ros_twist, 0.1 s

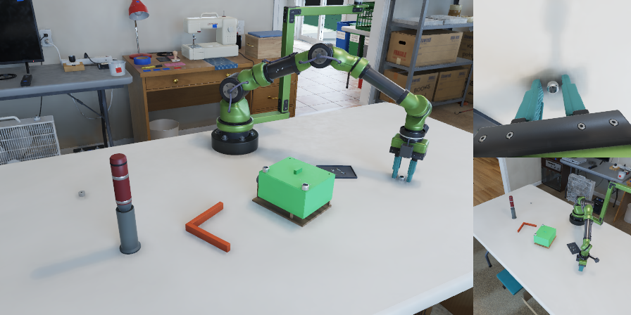R 439 362 15, 0 0 -100, 86 51 0, 32. Camera 1163 -548 581, -81 39 -44, 43 90 1

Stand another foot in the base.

twist: {linear: {x: 0.000, y: 0.000, z: 0.000}, angular: {x: 0.00, y: 0.00, z: 0.00}}
gripper: {position: 0.000}
